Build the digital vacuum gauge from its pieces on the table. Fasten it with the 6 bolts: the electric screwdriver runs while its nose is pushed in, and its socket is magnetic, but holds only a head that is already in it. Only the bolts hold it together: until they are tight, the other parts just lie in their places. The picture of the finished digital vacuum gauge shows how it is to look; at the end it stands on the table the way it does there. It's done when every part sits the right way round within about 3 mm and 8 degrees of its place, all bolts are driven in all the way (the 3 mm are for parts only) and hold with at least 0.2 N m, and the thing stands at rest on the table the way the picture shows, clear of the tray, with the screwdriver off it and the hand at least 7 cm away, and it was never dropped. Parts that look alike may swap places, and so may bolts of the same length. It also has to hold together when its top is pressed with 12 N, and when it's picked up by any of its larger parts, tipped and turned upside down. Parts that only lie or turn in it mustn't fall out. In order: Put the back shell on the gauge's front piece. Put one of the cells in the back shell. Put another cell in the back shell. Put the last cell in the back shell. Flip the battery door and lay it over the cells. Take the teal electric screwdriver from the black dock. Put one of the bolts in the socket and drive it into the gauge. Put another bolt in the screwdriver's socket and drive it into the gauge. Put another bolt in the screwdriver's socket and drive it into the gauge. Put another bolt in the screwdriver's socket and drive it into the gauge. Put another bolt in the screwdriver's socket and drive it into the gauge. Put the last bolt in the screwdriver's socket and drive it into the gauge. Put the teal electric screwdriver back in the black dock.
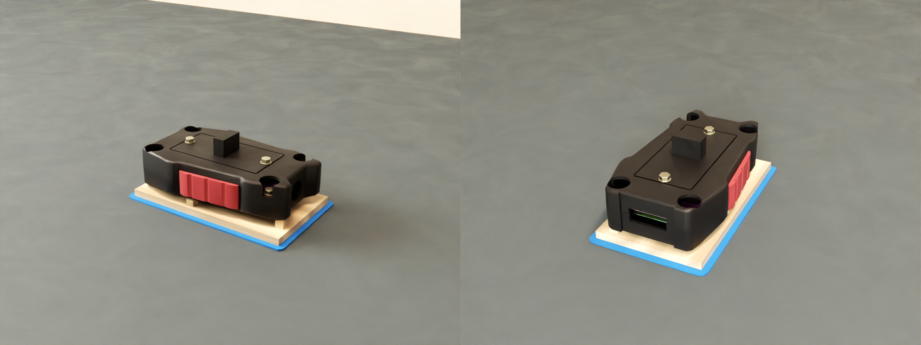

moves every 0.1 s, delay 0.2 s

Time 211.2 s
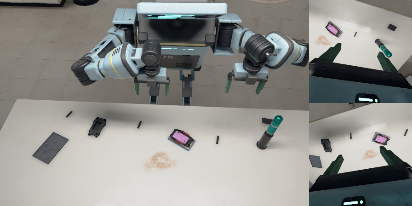C551 R498701427500600500600500494110e430680440 L587687417500600500600500495110e646667452

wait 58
B500496500
B500489500
B500480500
B500474500
B500473500
B500477500
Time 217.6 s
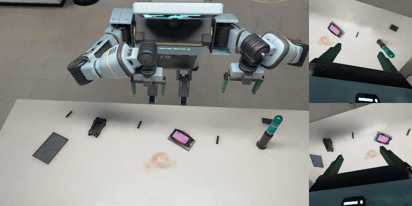C551 R493701427500600500600500494110e426680441 L582687417500600500600500495110e642667452

B500484500
hold
hold
hold
hold
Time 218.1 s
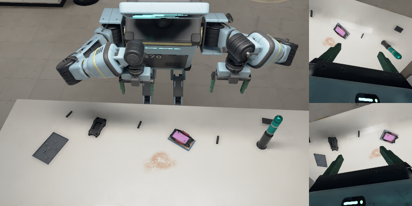C551 R483701428500600500600500494110e415680441 L572687418500600500600500495110e632667453

hold
hold
hold
hold
hold
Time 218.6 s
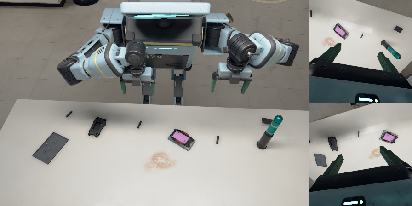C551 R484701428500600500600500494110e416680441 L573687418500600500600500495110e632667453

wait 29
R499501500500501500500
R495505500500505500500e491495505
R488511500500511500500e481491510 Le500500500
R479519499500519500500e471490516
R472527500500526500500e465492521
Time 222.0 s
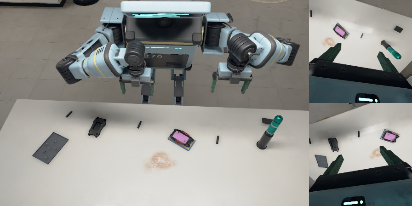C551 R482702428500600500599500489110e414679442 L573686418500600500600500495110e632667453

R466530500499531500500e461488527 Le499501500
R462535501500534500500e461498528
R460534500500536499500
R460532499500535499500
R459535499501535500500
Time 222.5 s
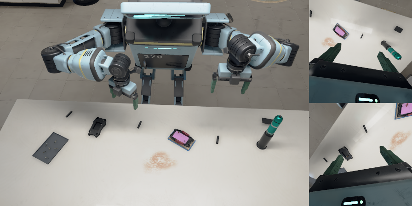C551 R465718428499600500580500440110e396676454 L573687418500600500600500495110e632668453

R460534499500535500500
R462535499500535500500e477513529
R464535500500535501500
R465535500500534501500
R468534501500531500500
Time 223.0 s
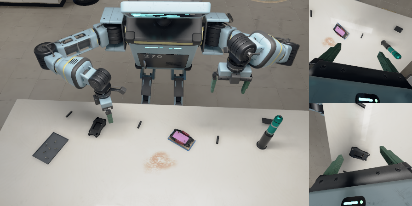C551 R446735428500600500532500405110e381684469 L573687418500600500600500495110e632667453

R473529500500527500500
R480523500499522500500
R486517500499516500500
R491511500500509500500
R496505499500504500500
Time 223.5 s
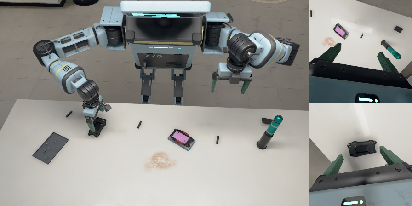C551 R430751428500600500478500402110e374690481 L573687418500600500600500495110e632667453

R499501500
hold
hold
hold
hold
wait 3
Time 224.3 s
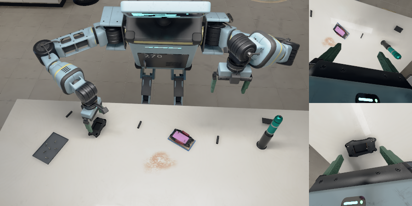C551 R428754429500600500470500405110e373691483 L573687418500600500600500495110e632667453

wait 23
R500502500
R500506500
R500511500
R499516500
R499518500
R499519500
